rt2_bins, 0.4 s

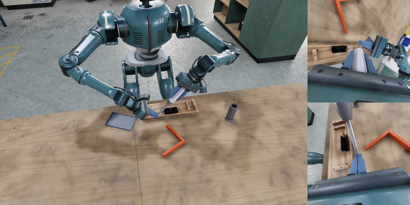R 480 -28 73, 0 73 -69, 100 0 0, 0. L 480 68 185, 0 -60 -80, 0 -80 60, 29. Base. Camera 1138 -128 819, -70 10 -70, 16 99 -2

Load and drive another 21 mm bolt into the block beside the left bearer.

0 128 128 128 128 128 128 255 128 131 132 128 128 128 254 128 128 128
